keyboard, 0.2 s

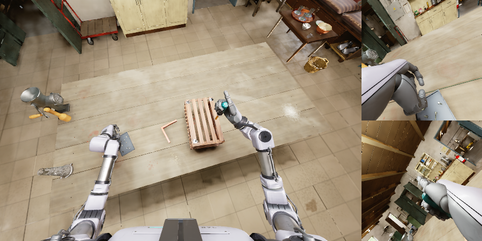R 140 477 249, -99 -13 1, 2 -14 99, 0, tips 64 97 79, 21 37 77, 5 33 71, -11 33 68, -28 44 74. L -423 799 219, 13 99 7, 49 0 -87, 1, tips 15 -35 108, 22 -58 110, 5 -43 74, -11 -40 66, -27 -38 59. Base. Head 0 69. Camera 869, 0 93 36, 100 0 0

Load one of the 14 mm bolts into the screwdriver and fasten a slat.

L> a17 f19 s19 i1 l1 x1
